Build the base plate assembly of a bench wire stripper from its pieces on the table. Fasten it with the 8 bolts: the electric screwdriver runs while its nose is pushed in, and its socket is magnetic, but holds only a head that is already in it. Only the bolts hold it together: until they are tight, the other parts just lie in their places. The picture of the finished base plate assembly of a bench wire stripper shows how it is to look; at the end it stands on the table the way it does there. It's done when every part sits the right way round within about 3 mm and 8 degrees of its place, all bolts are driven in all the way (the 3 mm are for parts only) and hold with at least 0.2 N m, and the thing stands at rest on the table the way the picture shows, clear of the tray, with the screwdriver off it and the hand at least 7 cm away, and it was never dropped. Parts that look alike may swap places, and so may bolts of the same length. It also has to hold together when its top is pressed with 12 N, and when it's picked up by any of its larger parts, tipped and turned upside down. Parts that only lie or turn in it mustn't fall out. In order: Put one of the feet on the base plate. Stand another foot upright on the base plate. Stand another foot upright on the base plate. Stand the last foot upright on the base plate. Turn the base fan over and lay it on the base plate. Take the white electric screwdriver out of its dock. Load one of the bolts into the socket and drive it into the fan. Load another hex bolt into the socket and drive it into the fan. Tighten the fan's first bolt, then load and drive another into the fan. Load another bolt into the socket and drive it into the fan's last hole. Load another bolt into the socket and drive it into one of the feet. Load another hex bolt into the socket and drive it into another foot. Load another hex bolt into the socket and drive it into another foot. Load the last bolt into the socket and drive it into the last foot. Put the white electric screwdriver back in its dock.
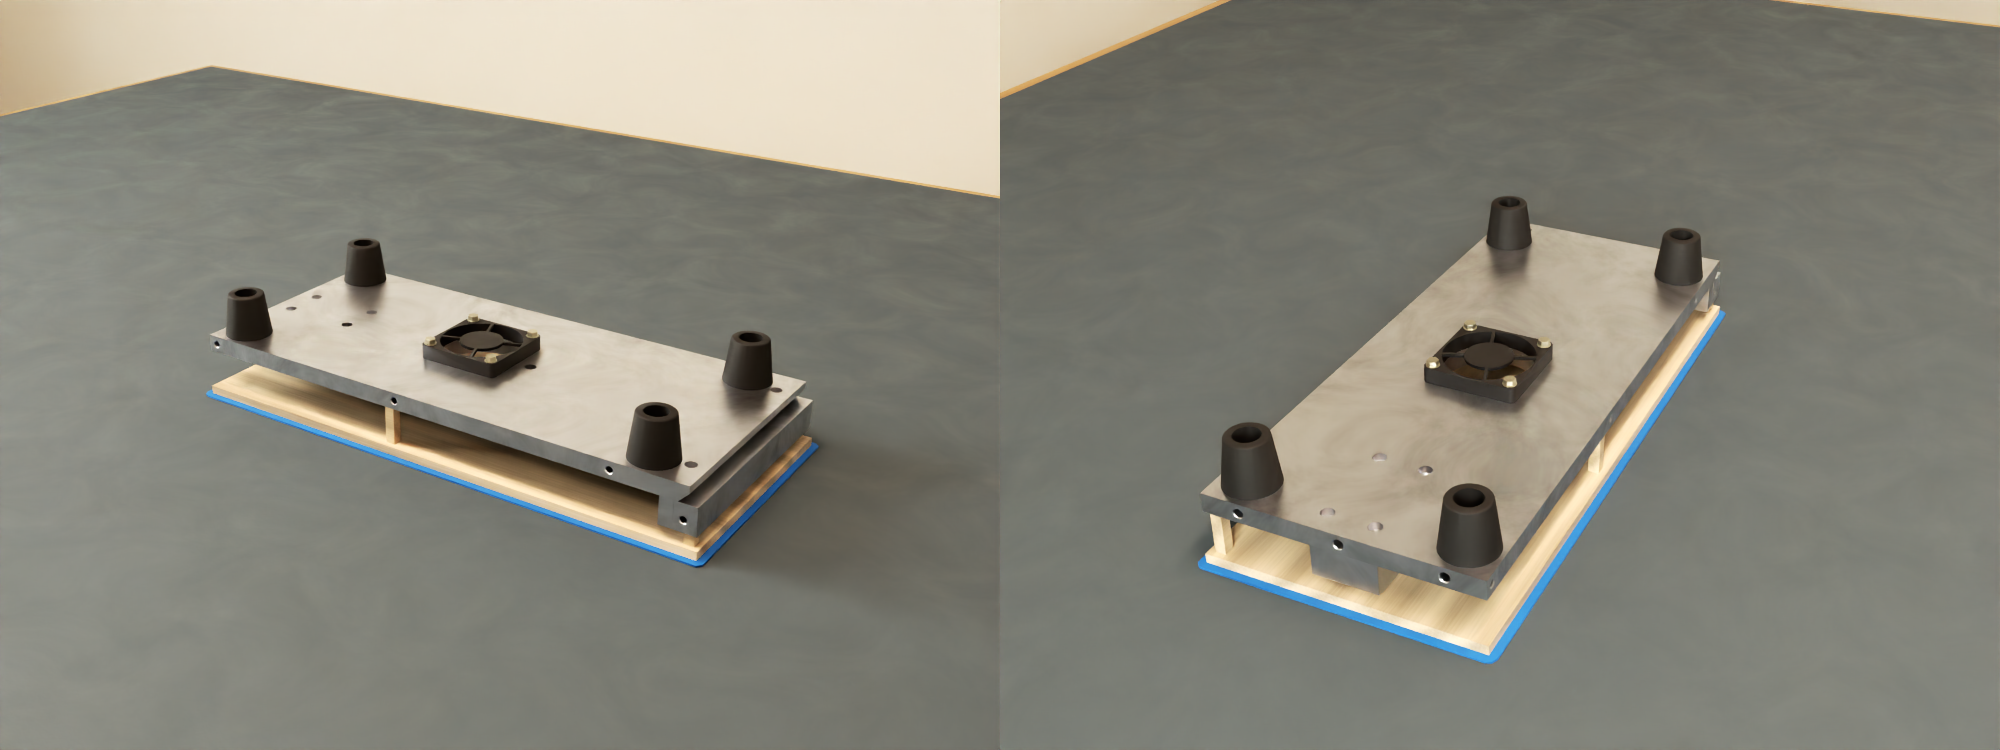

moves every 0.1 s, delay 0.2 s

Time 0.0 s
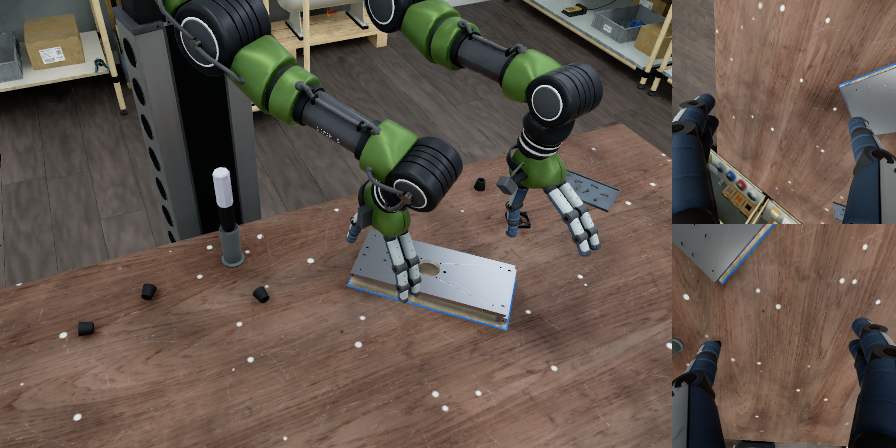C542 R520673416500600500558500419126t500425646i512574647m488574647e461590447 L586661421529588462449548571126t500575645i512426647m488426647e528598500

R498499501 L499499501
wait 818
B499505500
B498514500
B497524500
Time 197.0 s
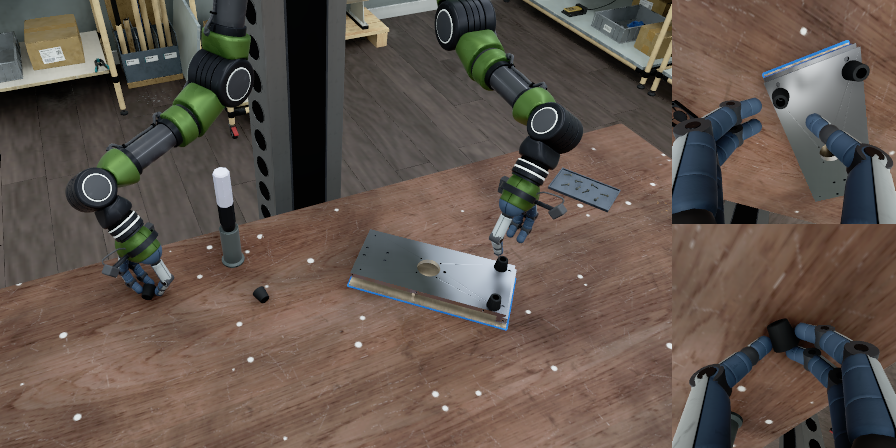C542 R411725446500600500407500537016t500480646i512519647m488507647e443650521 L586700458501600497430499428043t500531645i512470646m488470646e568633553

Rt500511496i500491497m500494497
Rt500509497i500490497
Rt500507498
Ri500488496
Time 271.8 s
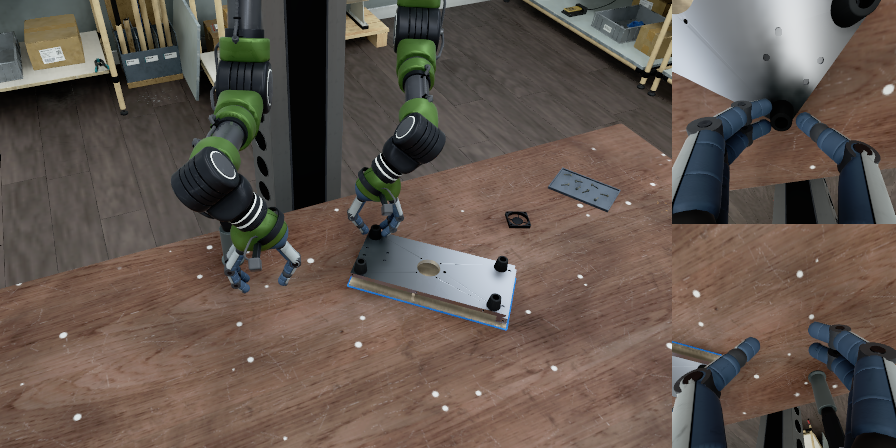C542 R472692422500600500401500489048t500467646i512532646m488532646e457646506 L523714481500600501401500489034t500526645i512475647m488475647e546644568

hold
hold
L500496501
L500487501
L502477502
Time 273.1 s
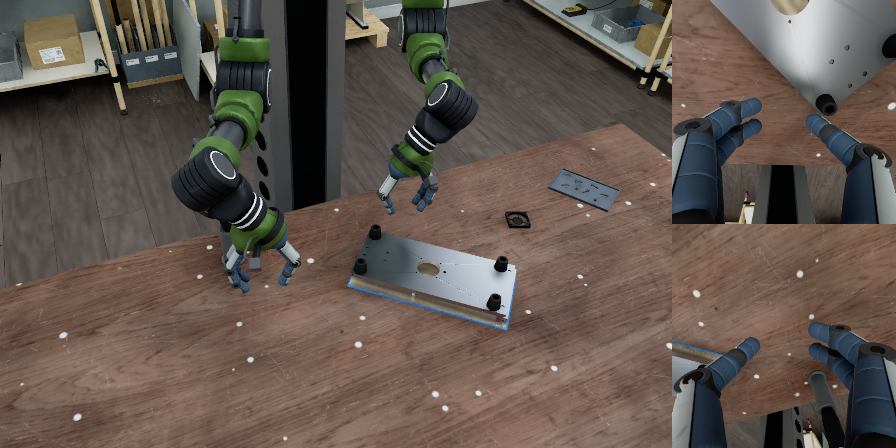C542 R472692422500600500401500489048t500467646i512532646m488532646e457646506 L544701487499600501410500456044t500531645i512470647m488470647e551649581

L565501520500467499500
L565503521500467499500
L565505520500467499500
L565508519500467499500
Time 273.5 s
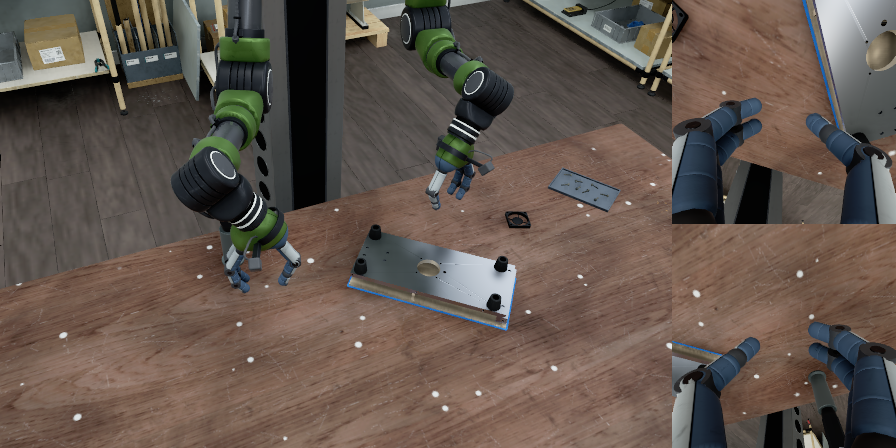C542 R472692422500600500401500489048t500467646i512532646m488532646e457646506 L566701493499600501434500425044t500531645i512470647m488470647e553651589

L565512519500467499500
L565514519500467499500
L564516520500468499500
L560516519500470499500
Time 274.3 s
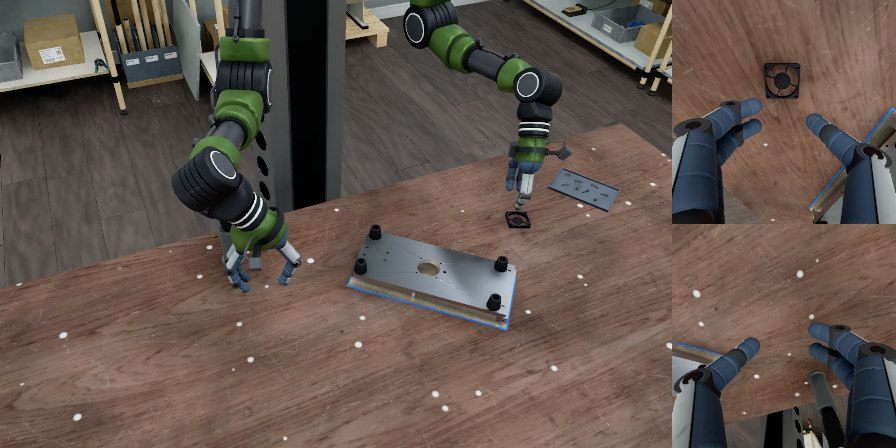C542 R472692422500600500401500489048t500467646i512532646m488532646e457646506 L605710505499600500497500400044t500531645i512470647m488470647e557652594

hold
hold
hold
hold
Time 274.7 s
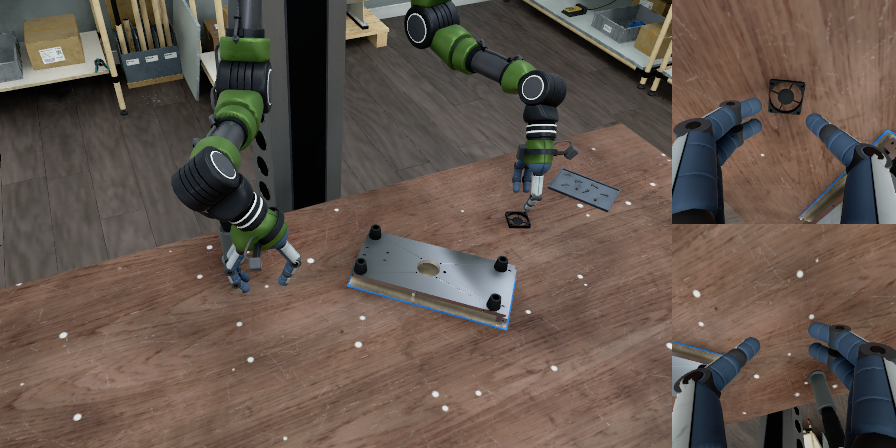C542 R472692422500600500401500489048t500467646i512532646m488532646e457646506 L607711506500600500501500400044t500531645i512470647m488470647e557652594

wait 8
Lt500505501i500496501m500495501
Lt500518504i500483504m500482504
Lt500530503i500472503m500470503
Lt500535499i500464499m500468500
Lm500473496
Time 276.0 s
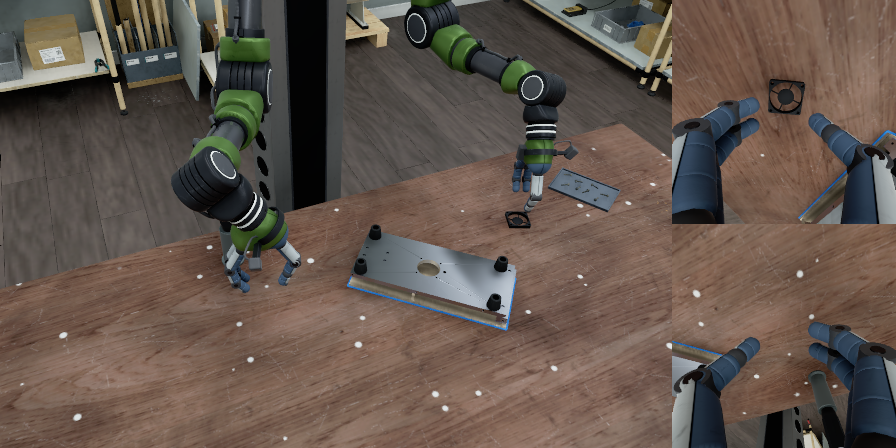C542 R472692422500600500401500489048t500467646i512532646m488532646e457646506 L607711506500600500501500400056t500537647i512464648m488464649e557652594

Lt500515496i500483496
Lt500507498
hold
hold
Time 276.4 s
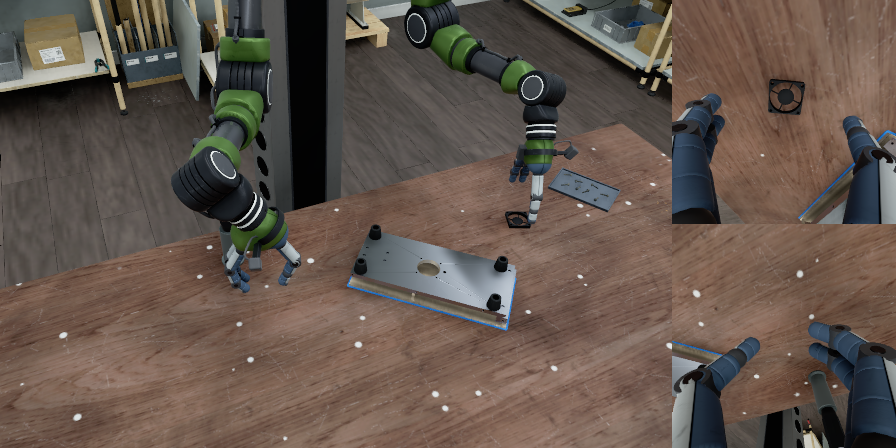C542 R472692422500600500401500489048t500467646i512532646m488532646e457646506 L607711506500600500501500400126t500573646i512428647m488428647e557652594

Lm500499500
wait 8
Lt500498500i500502500m500502500
L500502501t500490500i500511500m500510500
L499507500t500488500i500512500m500511500
L499510500t500489500i500511500m500511500
L499512501t500489500i500511500m500510500
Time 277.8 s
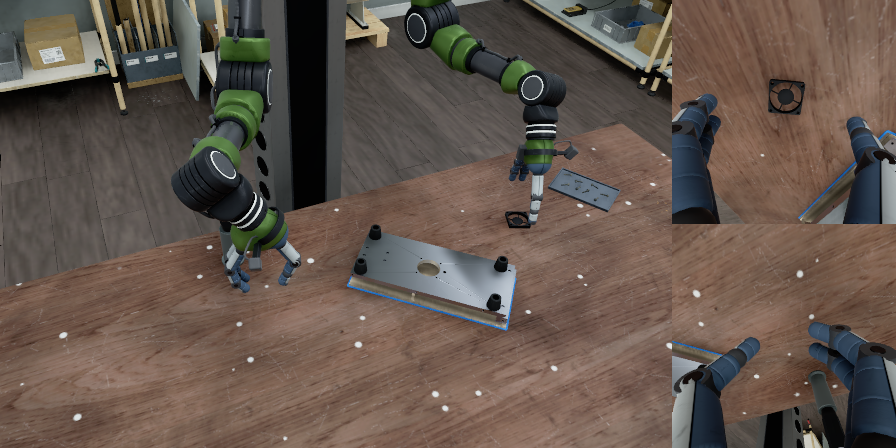C542 R472692422500600500401500489048t500467646i512532646m488532646e457646506 L607711506500600500501500400119t500569646i512433647m488433647e557652594

L500511501t500489500i500512500m500511500
L500512502t500489500i500511500m500510500
L500512501t500489499i500511498m500510499
L500513501t500489496i500512494m500511497
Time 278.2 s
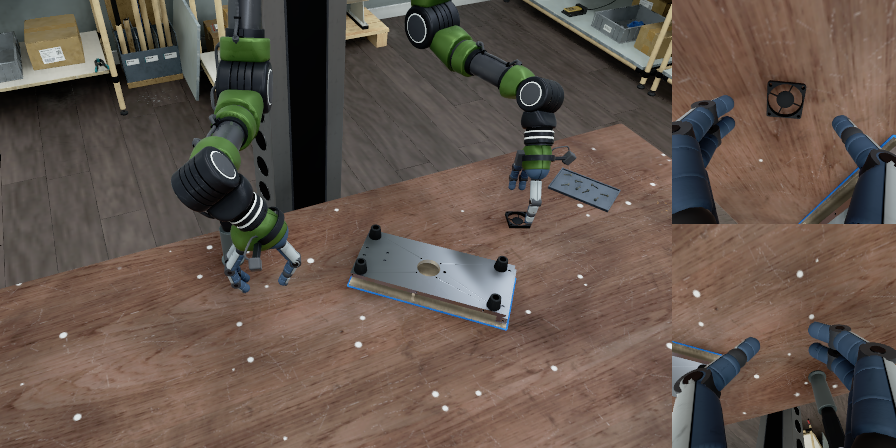C542 R472692422500600500401500489048t500467646i512532646m488532646e457646506 L607715506500600500501500400091t500555646i512448647m488446647e558652594

L500513501t500488490i500513488m500511492
L499512500t500494493i500506493m500508492
L499512501t500495493i500503494m500505493
L499513500t500499499i500499500m500501500
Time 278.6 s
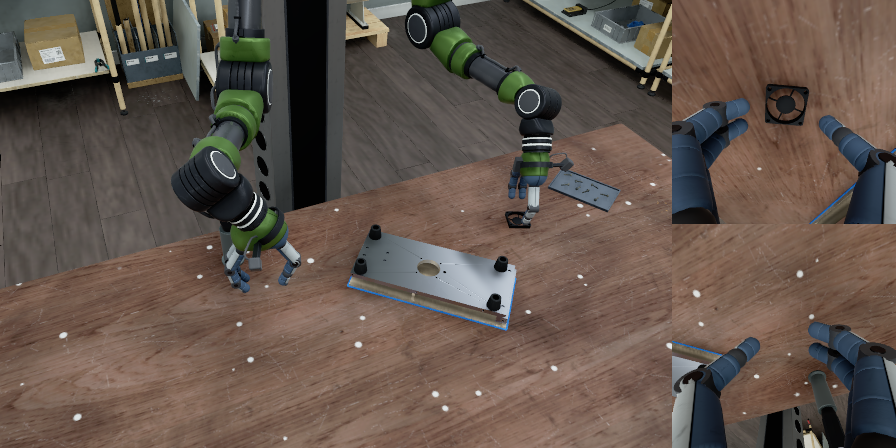C542 R472692422500600500401500489048t500467646i512532646m488532646e457646506 L607720506500600500501500400061t500540639i512464638m488460642e558652593

L499514501t500494498i500504498m500503500
L499514501t500489497i500508497m500508499
L499513501t500487496i500510496m500510497
L499512501t500492497i500506498m500507498
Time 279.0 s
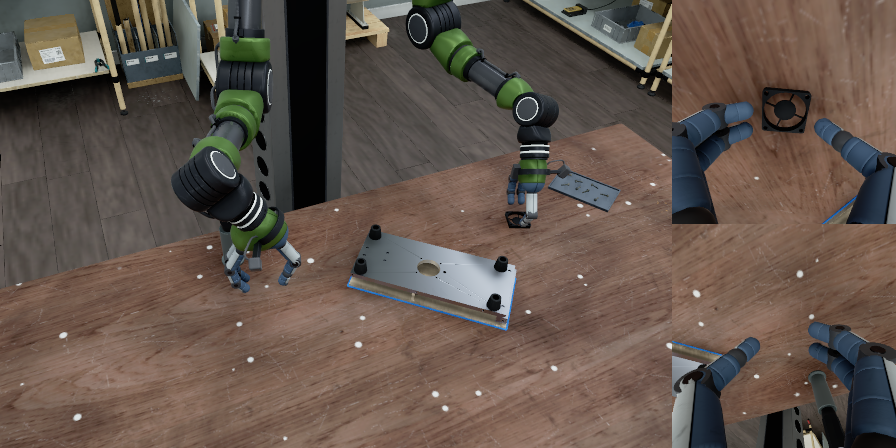C542 R472692422500600500401500489048t500467646i512532646m488532646e457646506 L607724505500600500501500400053t500535636i512466635m488464639e558652593

L500509501t500508500i500494501m500496497
Lt500511501m500493498
Lt500512501i500491502m500493498
Lt500505500i500490503m500497499
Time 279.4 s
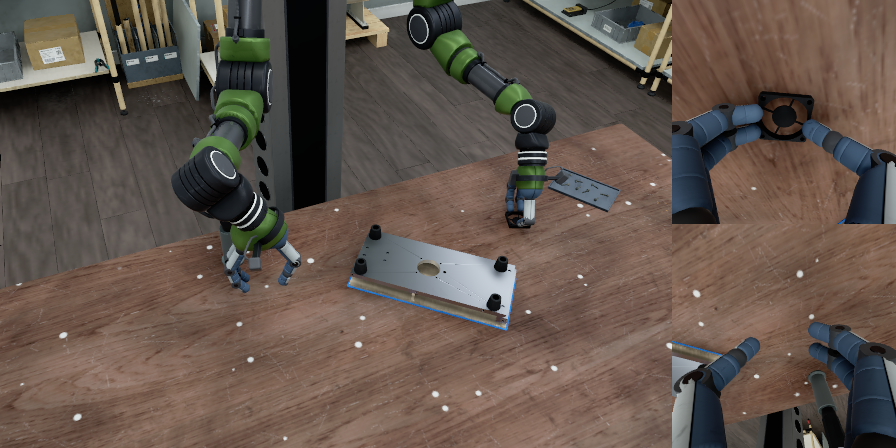C542 R472692423500600500401500489048t500467646i512532646m488532646e457646506 L607727505500600500501500400042t500530633i512472632m488469635e559651592

Lt500501500i500491504m500499500
L500500501t500499500i500499501
Li500502500
hold
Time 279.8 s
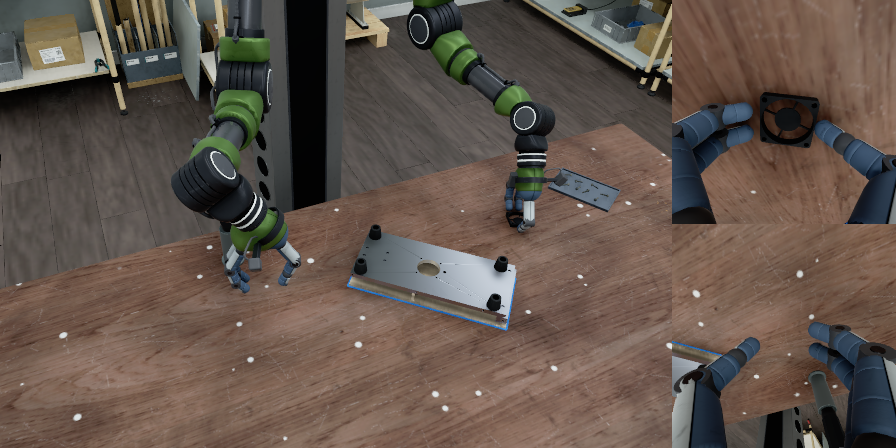C542 R472692422500600500401500489048t500467646i512532646m488532646e457646506 L607728505500600500501500400056t500537633i512462635m488464634e559651592

Lm500501500
Lt500499501
hold
hold
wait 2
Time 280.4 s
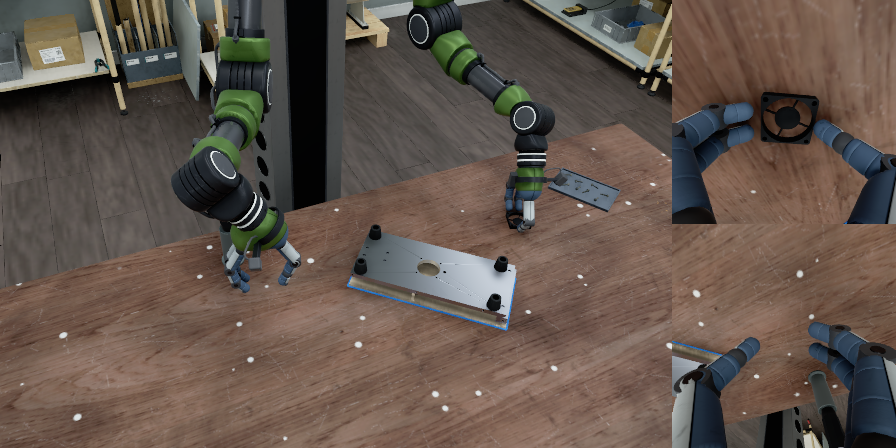C542 R472692422500600500401500489048t500467646i512532646m488532646e457646506 L607728505500600500501500400054t500536634i512464635m488465634e559651592

hold
Lt500499500
L501500502t500497497i500503497m500503497
Lt500495496i500505496m500505496
Li500505496m500505497
Lt500496498i500504498m500504499
Lt500500498i500500499m500500499
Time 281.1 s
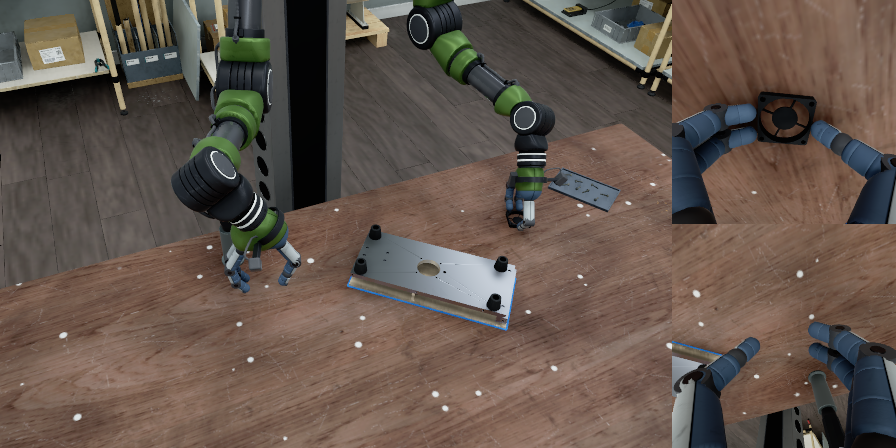C542 R472692422500600500401500489048t500467646i512532646m488532646e457646506 L607729506500600500501500400046t500532630i512469631m488469631e559652592

Lt500496498i500503499m500503499
Lt500496498i500504499m500504499
Lt500495499
Lt500498500
Lt500497500i500503500m500503500
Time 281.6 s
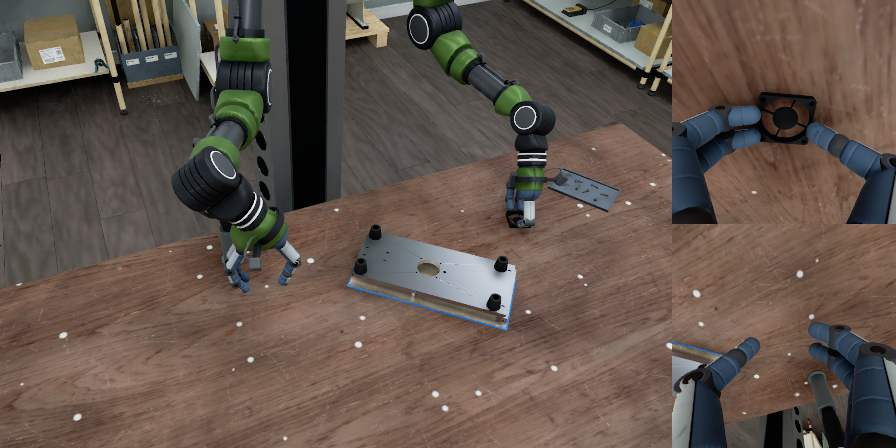C542 R472692422500600500401500489048t500467646i512532646m488532646e457646506 L607728506500600500501500400037t500527628i512473630m488473630e559651592

Lm500503499
Lt500496499i500504499m500504499
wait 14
Rt500499500m500501500
Rt500492502i500508502m500508502
Rt500479504i500523504m500522504
Rt500470502i500530502m500530502
Rt500467498i500529499m500529499
Ri500522496m500522496
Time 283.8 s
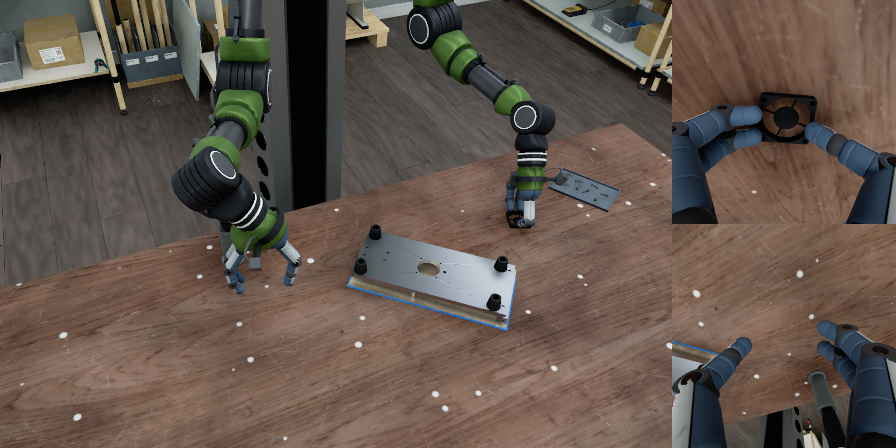C542 R472692422500600500401500489077t500453649i512547650m488547650e457646506 L607728506500600500501500400037t500527629i512473630m488473630e559651592

Rt500488497
hold
Rt500499499
Ri500501500
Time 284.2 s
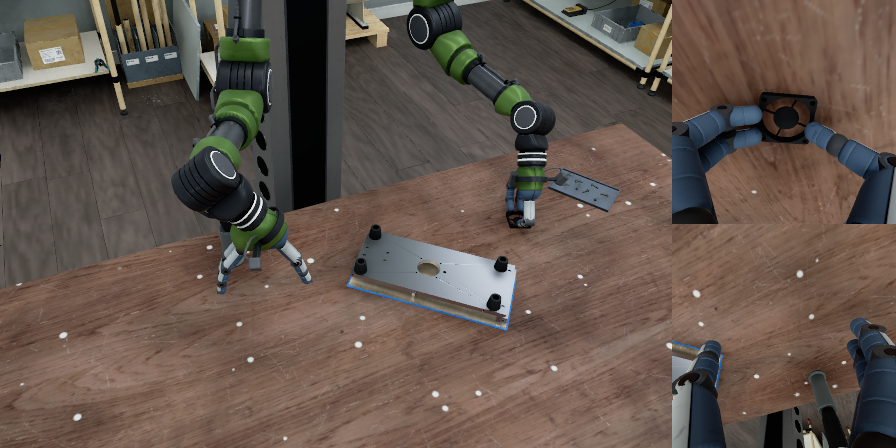C542 R472692422500600500401500489126t500425646i512574646m488574647e457646506 L607728506500600500501500400037t500527629i512473630m488473630e559651592

hold
hold
Li500504499
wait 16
Rt500501500i500499500m500499500
R507496505501499498500t500510500i500490500m500490500 L500493501t500495498
R517492510502498494500t500512500i500488500m500488500 L500483501
R530486517503496490500t500511500i500489500m500489500 L499472499498500503500
R539481523504494486500t500511500i500489500m500489500 L497465498497499508500
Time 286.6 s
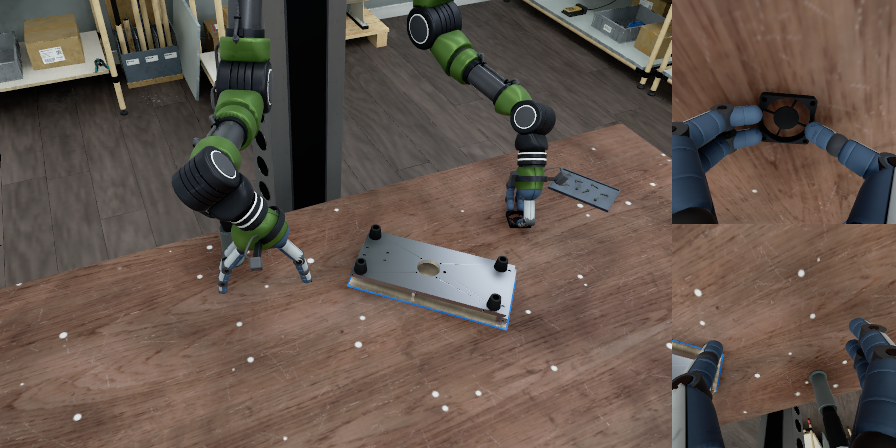C542 R474691423502600501401502488115t500433646i512565647m488565647e458646507 L607726506500600500501500400037t500527629i512473630m488473630e558652593

R545478527505493483500t500511500i500489500m500489500 L492461495494497517500
R548477528506492482500t500511500i500489500m500489500 L487459491492495525500
R551477528506492482500t500511500i500489500m500489500 L483458488490494532500
R552478529506492481500t500511496i500489496m500488495 L481458487488494535500
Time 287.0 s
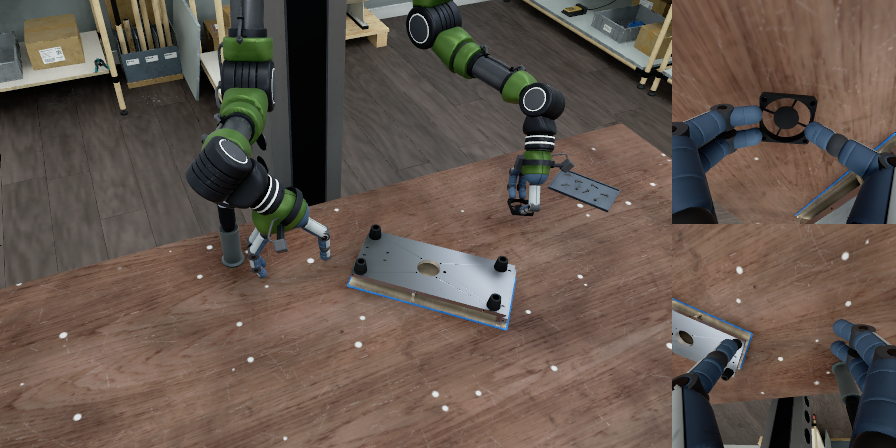C542 R488684432519598507404520482088t500447646i512552647m488552647e459648510 L604714504485599494505495400037t500527628i512473630m488473630e559652593

R553478530506492481500t500511491i500489491m500488490 L481457486488494536500
R551477530506492481500t500513485i500487485m500487485 L481457486488494536500
R550477530506492481500t500510489i500491490m500492491 L481457486488494537500
R549477530506492481500t500503500i500499500m500499500 L480459486487494537500
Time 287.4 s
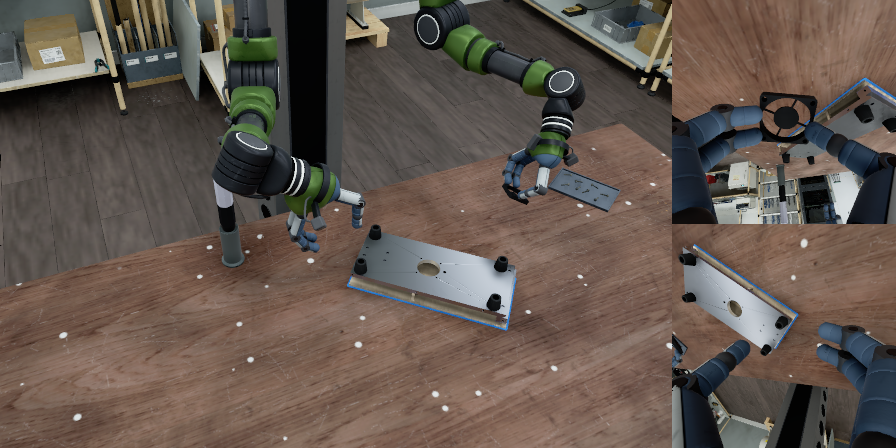C542 R506677441538591517412541475057t500462637i512536638m488535637e461649513 L597700498449583479516485402037t500527628i512473630m488473630e564650591

R549478529506492481500t500505498i500497499m500497498 L480461486487494537500
R548477529506492481500t500507497i500494498m500495497 L480461486487494536500
R547478528506492481500t500507495i500494496m500494496 L479460486488494536500
R547478527506492482500t500504498 L478459486488494536500
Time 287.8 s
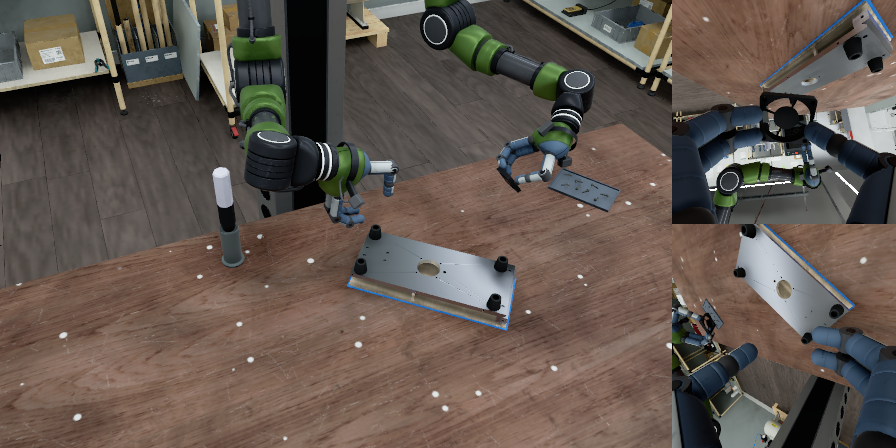C542 R523669452554580527425560471043t500470632i512530634m488530632e464649515 L590686493422551464530480407037t500527628i512473630m488473630e566650590

R548479526506492482500t500497499i500502498m500502499 L476459486488493537500
R550479526506492481500i500502499 L474458485488493537500
R551479527506493481500 L474459485488493537500
R550479529506493481500 L474461486487493536500
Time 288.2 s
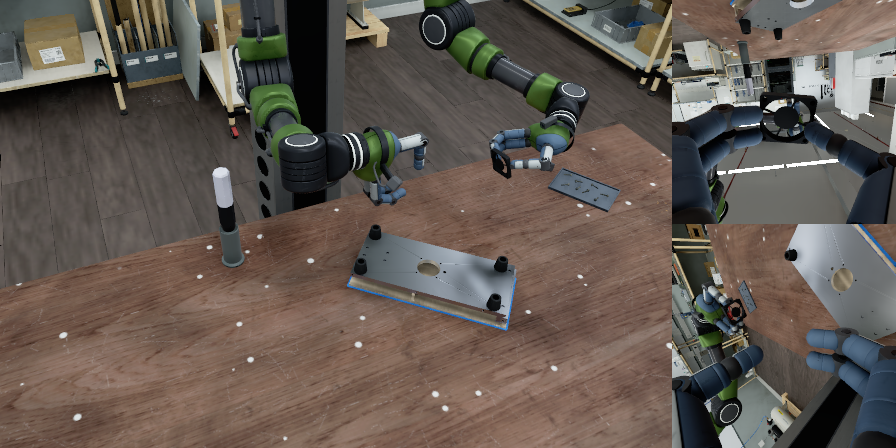C542 R539662461566565538442576469041t500471630i512529631m488529631e467649516 L582672487412509453545483412036t500527628i512473630m488473630e564650590

R550480529505493482500t500499500 L477465487488494533500
R549481528505493482500 L481470489490495528500
R544486525504494485500 L486479493494497520500
R535493521503496490500 L492488497497498511500
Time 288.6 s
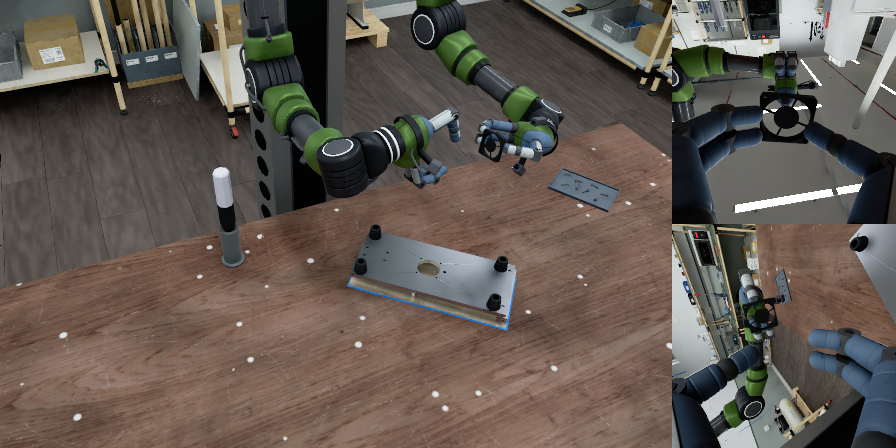C542 R557655470574548548462588471044t500469629i512530631m488530630e471649517 L574658482420470449556490418036t500527628i512474630m488473630e560651592

R522499514
R511501508501499498500 L499498501
hold
hold
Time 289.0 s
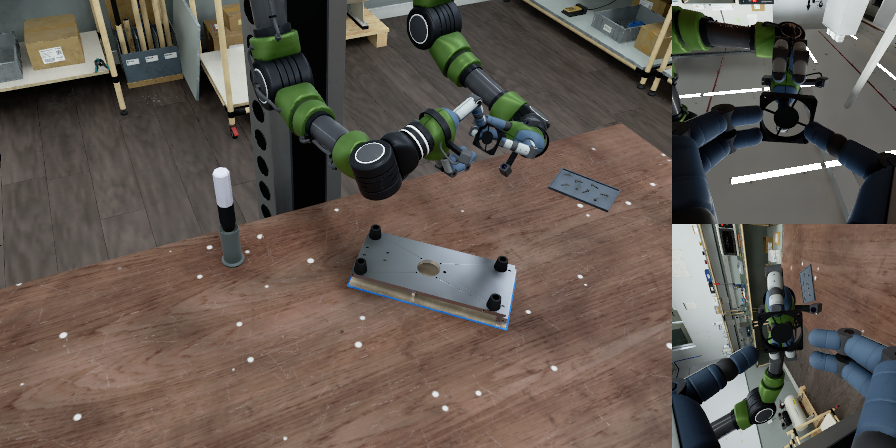C542 R566653476576540552471591472044t500469629i512530631m488530630e474649517 L572655481424461449558493419036t500527628i512474630m488473630e558652592

hold
R499499501
hold
hold
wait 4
